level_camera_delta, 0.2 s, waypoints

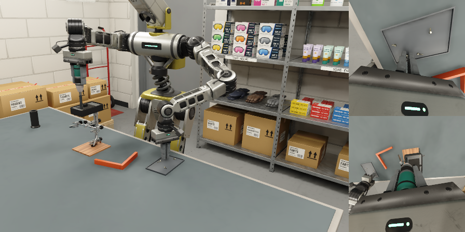R -376 268 1179, -1 100 0, -88 -1 48, 34. L -27 575 1138, 0 100 0, -86 0 -51, 6. Base. Camera 595, 1 33 94, 100 -2 0

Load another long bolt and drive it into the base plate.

R500499500500500500466 L501497500500517500499
